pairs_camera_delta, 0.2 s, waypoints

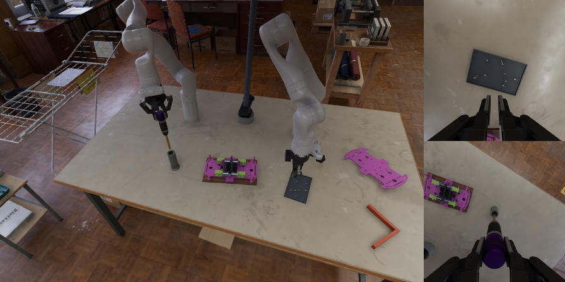R -217 -111 1013, 8 72 69, -98 19 -9, 32. L 359 133 1038, 9 70 71, -17 71 -68, 13. Camera 1712, -8 -72 -69

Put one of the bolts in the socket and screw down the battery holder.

R: position x=+0 y=-1 z=-1 rotation rx=-0.1 ry=+0.0 rz=+0.0 grip=-17 | L: position x=+29 y=+5 z=+7 rotation rx=-1.8 ry=-11.8 rz=-11.4
